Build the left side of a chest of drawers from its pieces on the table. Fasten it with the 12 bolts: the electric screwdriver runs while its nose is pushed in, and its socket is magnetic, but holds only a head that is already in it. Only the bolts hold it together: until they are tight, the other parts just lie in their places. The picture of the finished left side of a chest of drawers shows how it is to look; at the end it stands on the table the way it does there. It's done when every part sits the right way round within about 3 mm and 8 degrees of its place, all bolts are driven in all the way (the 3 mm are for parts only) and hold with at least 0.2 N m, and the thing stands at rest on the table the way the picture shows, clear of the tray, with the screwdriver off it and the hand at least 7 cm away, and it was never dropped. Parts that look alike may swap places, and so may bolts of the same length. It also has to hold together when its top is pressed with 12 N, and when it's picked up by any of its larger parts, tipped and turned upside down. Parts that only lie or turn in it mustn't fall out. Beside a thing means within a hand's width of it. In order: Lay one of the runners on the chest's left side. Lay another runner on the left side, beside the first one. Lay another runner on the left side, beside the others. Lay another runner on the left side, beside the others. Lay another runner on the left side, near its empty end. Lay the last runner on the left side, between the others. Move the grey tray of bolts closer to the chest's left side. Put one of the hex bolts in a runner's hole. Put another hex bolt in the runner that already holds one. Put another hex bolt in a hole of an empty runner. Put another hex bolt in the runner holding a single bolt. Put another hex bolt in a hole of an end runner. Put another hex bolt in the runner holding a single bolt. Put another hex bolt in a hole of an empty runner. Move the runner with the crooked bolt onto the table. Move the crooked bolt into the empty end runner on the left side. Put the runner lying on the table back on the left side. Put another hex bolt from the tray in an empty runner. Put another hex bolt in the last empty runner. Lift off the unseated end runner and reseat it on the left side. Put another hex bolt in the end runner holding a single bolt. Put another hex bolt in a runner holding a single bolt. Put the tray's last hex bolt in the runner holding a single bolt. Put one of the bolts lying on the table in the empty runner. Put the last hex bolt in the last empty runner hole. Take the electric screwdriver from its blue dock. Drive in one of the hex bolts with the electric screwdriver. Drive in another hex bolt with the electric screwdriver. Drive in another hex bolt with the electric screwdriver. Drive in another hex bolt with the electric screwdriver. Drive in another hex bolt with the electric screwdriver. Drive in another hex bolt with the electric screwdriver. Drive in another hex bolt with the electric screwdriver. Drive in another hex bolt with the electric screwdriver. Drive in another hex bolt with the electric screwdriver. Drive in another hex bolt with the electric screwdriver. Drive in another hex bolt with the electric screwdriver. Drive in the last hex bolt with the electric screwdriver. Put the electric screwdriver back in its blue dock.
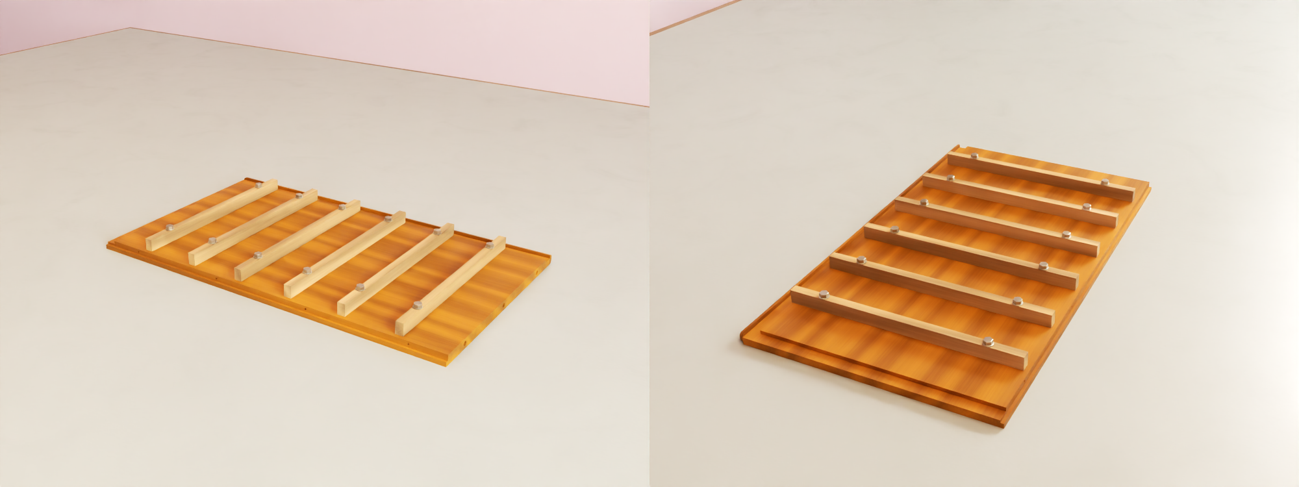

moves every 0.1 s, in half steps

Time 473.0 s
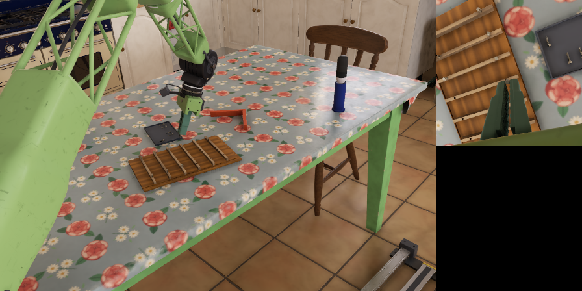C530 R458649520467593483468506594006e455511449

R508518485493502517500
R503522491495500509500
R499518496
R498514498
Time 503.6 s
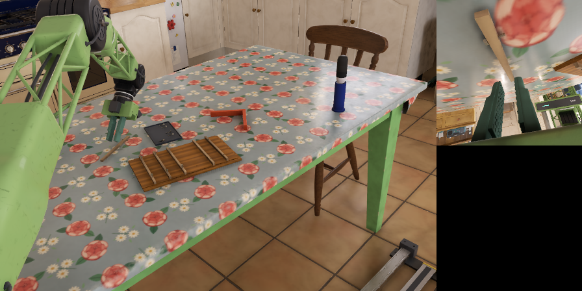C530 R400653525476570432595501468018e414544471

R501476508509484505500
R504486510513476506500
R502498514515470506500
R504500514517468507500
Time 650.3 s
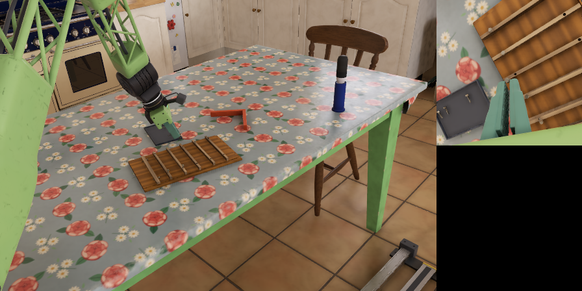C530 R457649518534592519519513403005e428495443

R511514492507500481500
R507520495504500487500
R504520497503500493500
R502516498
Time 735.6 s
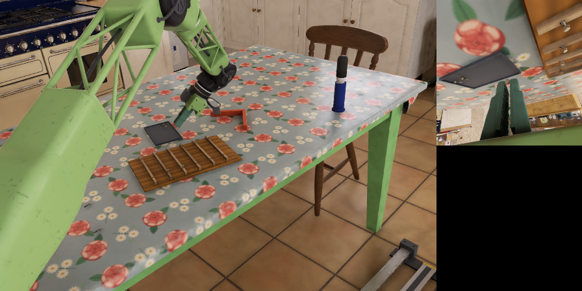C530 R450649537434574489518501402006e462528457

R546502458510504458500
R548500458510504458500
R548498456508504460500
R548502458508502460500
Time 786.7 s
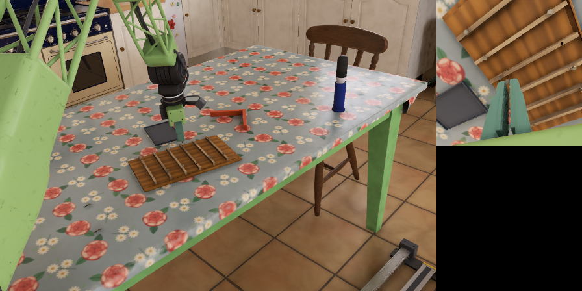C530 R460649510505600509515508401006e442493439

R520498462504502477500
R519498467503502479500
R519500469503502481500
R519500469505502481500
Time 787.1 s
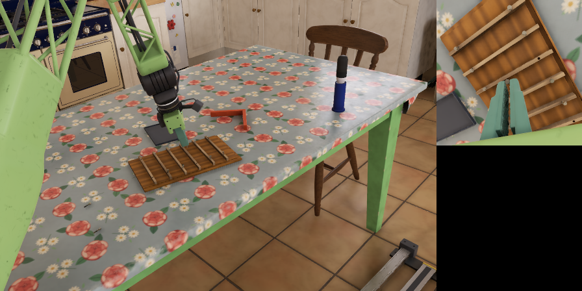C530 R464649504519598511515508402006e439489436

R519500469503502481500
R518500471503502481500
R520500473505502481500
R520506471505500481500
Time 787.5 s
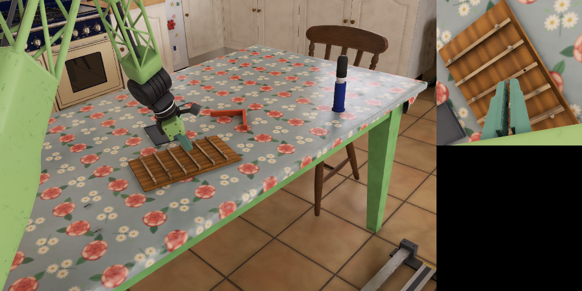C530 R469649496533593515515510402006e437488435

R515512469503500481500
R511518478504502485500
R508518487503502491500
R505516495
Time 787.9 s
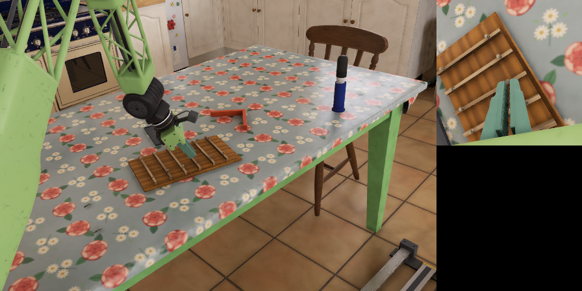C530 R471652492542589517516511402006e436489437

R502514500500500498500
R498510500
hold
hold
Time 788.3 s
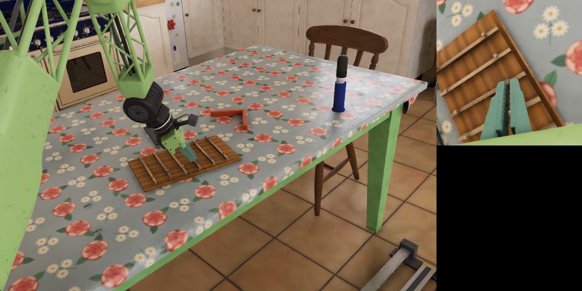C530 R471654492544588517516511402006e436491439

hold
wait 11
R500502500
R502504500
hold
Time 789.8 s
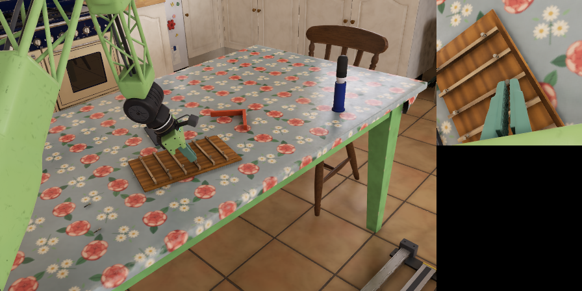C530 R472655492544588517516511402006e436491439

hold
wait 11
R500500498
R498500498
hold
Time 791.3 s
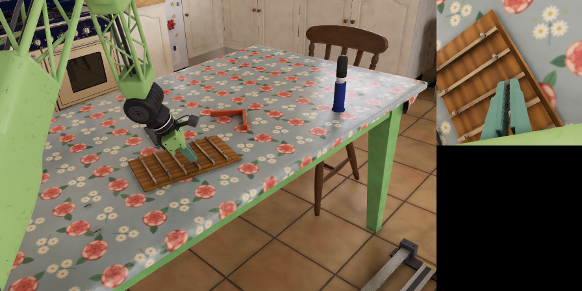C530 R471655491544588517516511402006e436491439

hold
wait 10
R500502500
R500504500
R500504500
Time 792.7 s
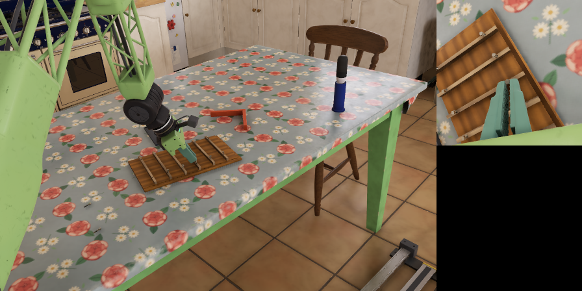C530 R471655491544588517516511402006e436492439

R500502500
R500502500
R500504500
hold
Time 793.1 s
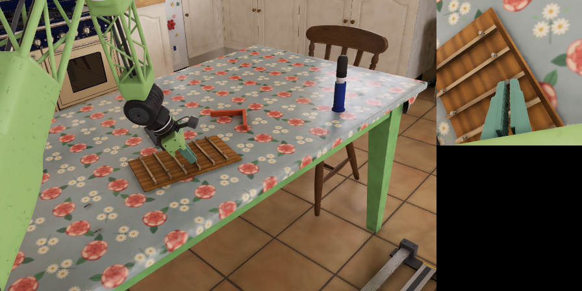C530 R471656491544588517516511402006e436492440

R500502500
R500502500
R500504500
R500504500
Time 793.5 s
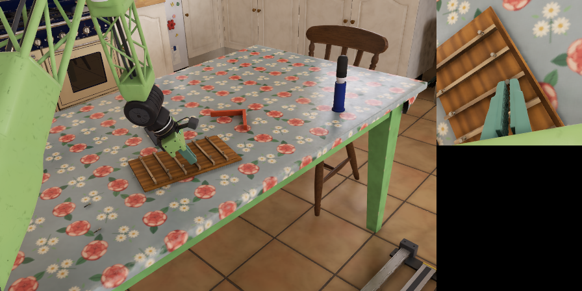C530 R471656491544588517516511402006e436493440

hold
R502502502
R502504502
hold
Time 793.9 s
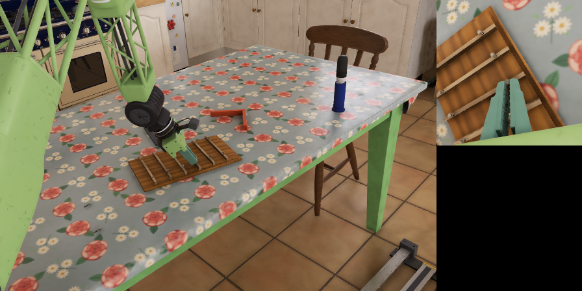C530 R472657492544588517516511402006e436493440

R500504500
R500504500
R500504500
R500504500
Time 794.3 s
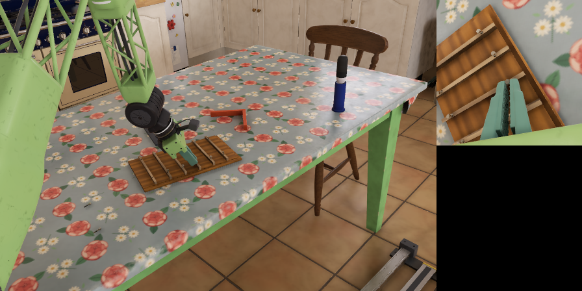C530 R472658492544588517516511402006e436494441

hold
R500504500
R500504500
R500504500
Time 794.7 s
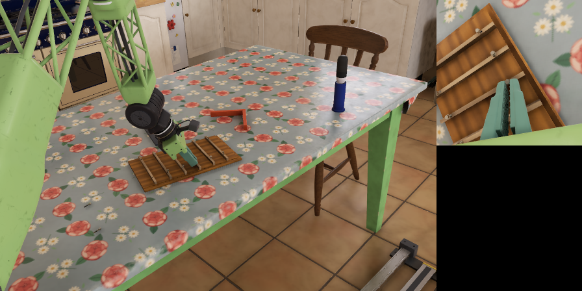C530 R472658492544588517516511402006e436494441

R500506500
hold
hold
hold
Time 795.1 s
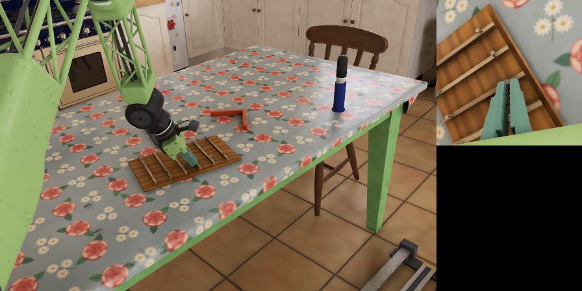C530 R472658492544588517516511402006e436494442

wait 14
R500502500
R500500500
R500498500
hold
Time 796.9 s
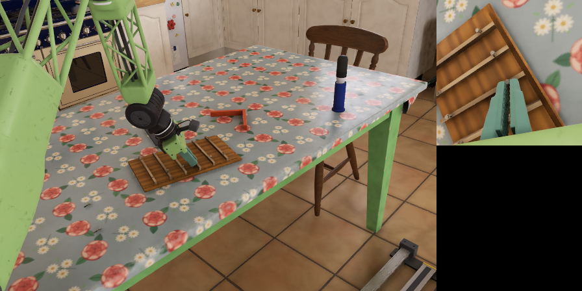C530 R472658492544588517516511402006e436494441

hold
hold
R500500500500500500514
R500500500500500500506
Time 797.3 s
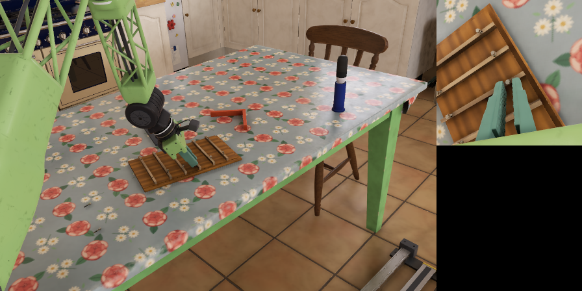C530 R472658492544588517516511402017e436494441

hold
hold
hold
hold
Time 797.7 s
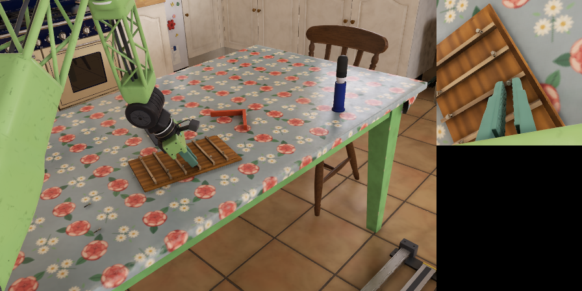C530 R472658492544588517516511402012e436494441

hold
hold
hold
hold
hold
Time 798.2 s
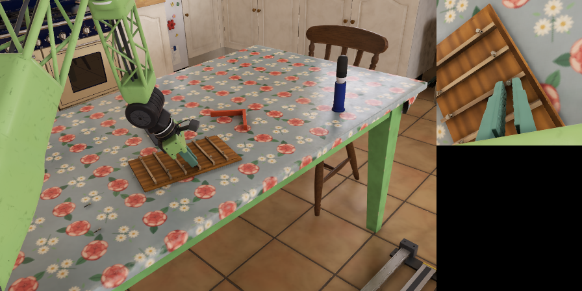C530 R472658492544588517516511402012e436494441

hold
hold
hold
hold
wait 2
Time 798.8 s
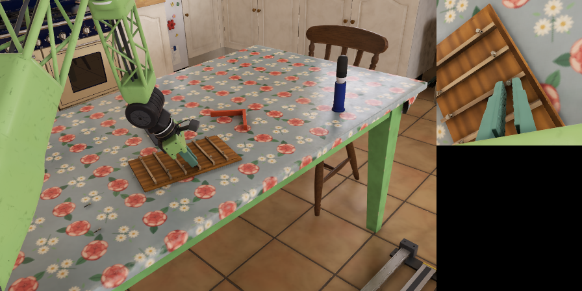C530 R472658492544588517516511402012e436494441

hold
hold
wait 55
R500498500
R500492500
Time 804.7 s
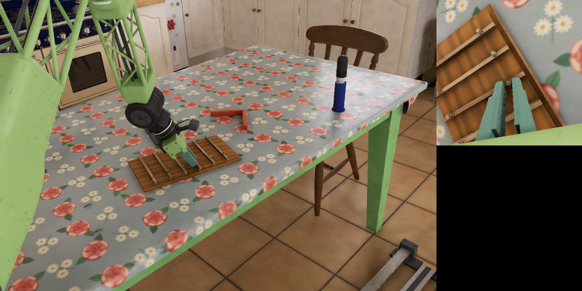C530 R472658492544588517516511402012e436494441

R498482502
R496472503
R498468502
R502472500
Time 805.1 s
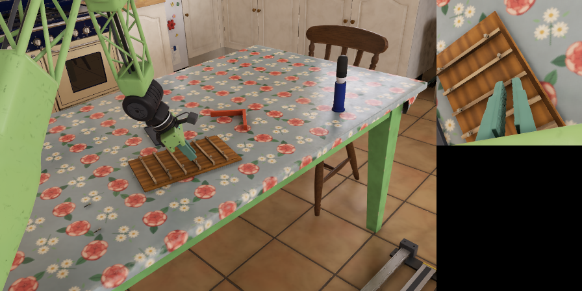C530 R471652492544588517516511402012e435490438

R504482499
R502490500
hold
hold
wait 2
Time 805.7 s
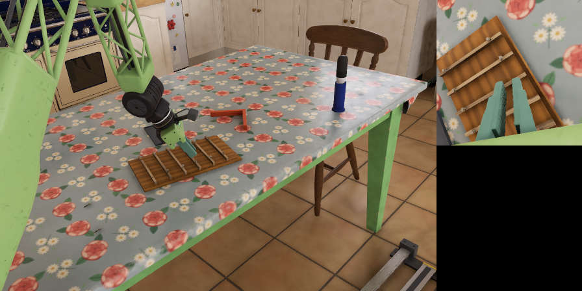C530 R472650492543588517516511402012e436488436

B497503497
B491509490
B482518482
B473526473
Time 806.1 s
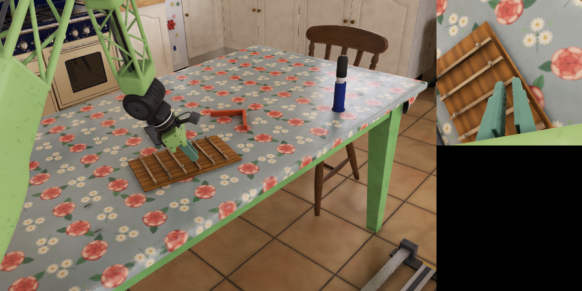C530 R473650487544588516513511401012e435488432

B465533466
B458537460
B453539456
B449541453
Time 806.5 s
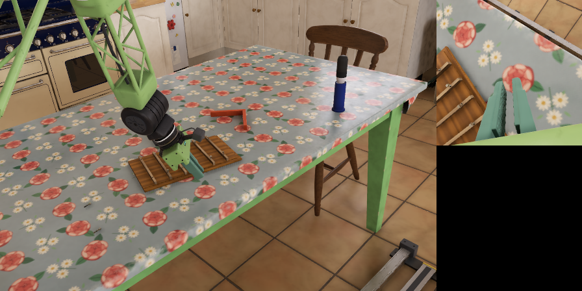C530 R479650459546588510500511401012e434488413

B447540452
B447536453
B449532456
B454527461
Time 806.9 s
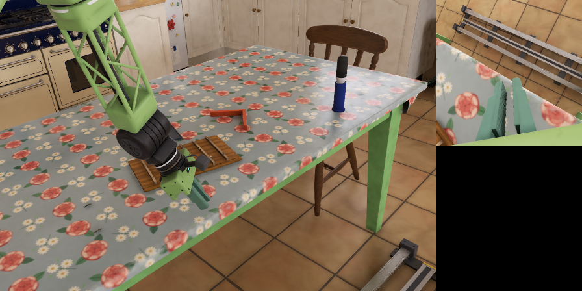C530 R483650431546588504488511401012e432488388

B460521467
B469516474
B479511483
B490504492
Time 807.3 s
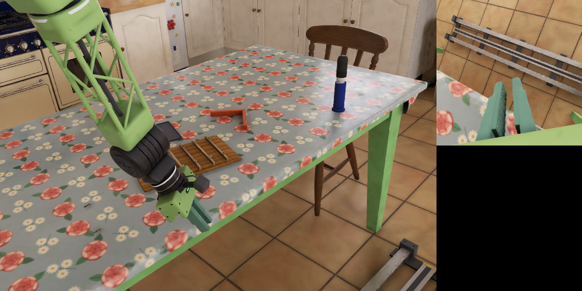C530 R484650411547588501480511403012e431488372

hold
hold
hold
hold
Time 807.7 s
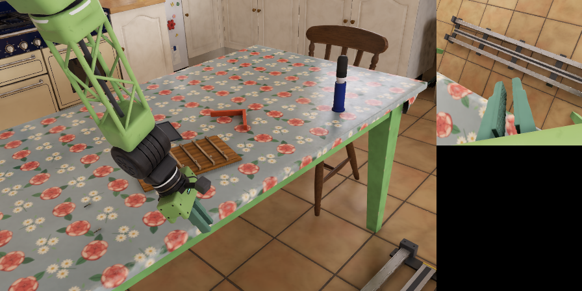C530 R484650411547588500480511403012e431488372

hold
hold
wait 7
R496500503498498502500
R489502506499496506500
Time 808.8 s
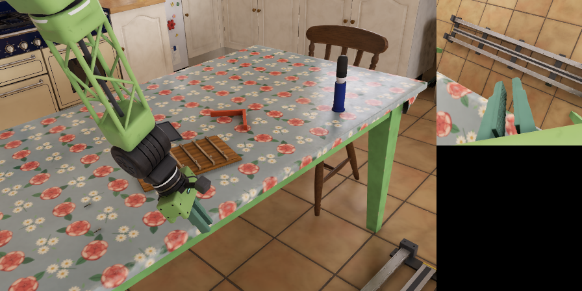C530 R484650411546589500480511402012e431488372

R479502507498494512500
R471502509495490519500
R465502512493490521500
R466502514493490521500
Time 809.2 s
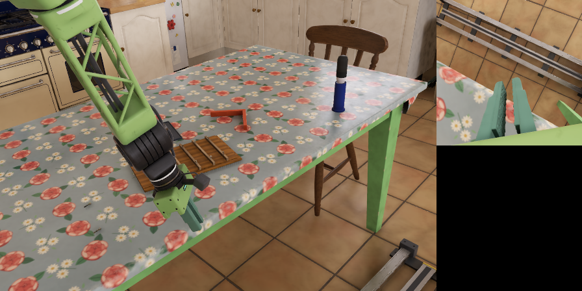C530 R477651413534594499486504401012e430487371

R466500514495488521500
R467500509496488523500
R467504509494490523500
R465506512494490523500
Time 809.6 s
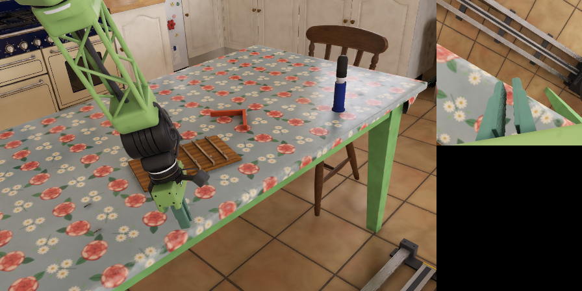C530 R470651415518598497494498400012e430487371

R459504512494486525500
R455500511492486528500
R452502514493484532500
R448502518491484534500
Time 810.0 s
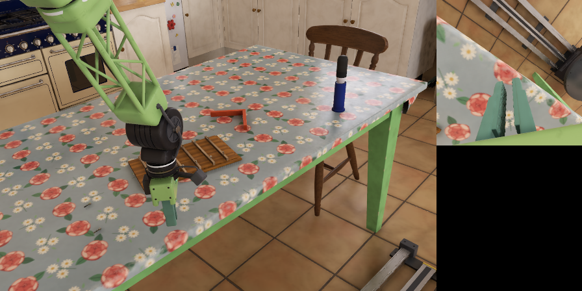C530 R460652418498600493506493400012e431489372

R450500518491484534500
R450500518491484534500
R450502516491484534500
R446502519491482534500
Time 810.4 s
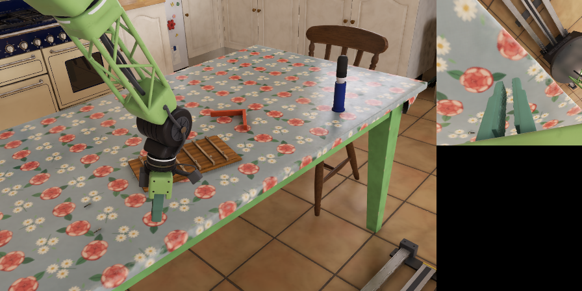C530 R450651422476596485520490403012e432494376

R446502519491482534500
R446500515491484534500
R445500511491484534500
R447500510491484534500
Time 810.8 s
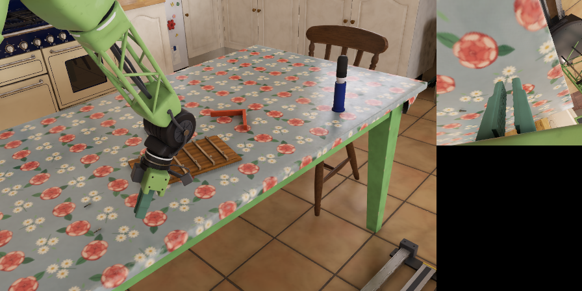C530 R438651425456586475534490407012e433501382

R450502514489484534500
R450502514489484534500
R450500514491484534500
R451498512491484534500
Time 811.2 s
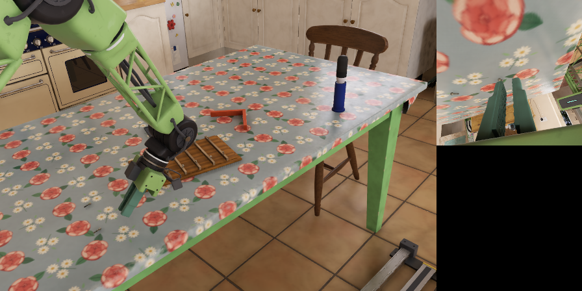C530 R427651428440571463547494412012e433511390

R454500513491484530500
R459504512492486528500
R469500509495490521500
R481500507496494515500
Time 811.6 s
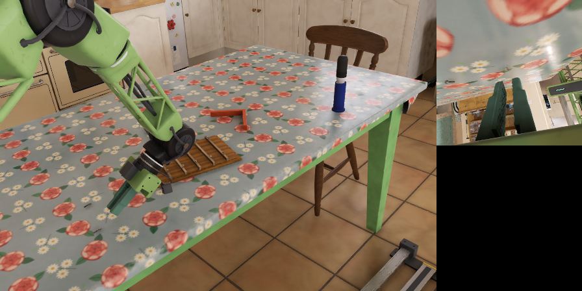C530 R420651431433558454556499417012e431521397

R489500506
hold
hold
hold
R500500500
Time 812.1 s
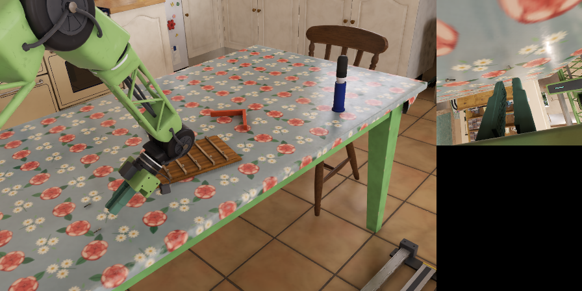C530 R419651432432557453556500417012e431523398

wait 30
R498502498
R493504495
R486508488
R477514483
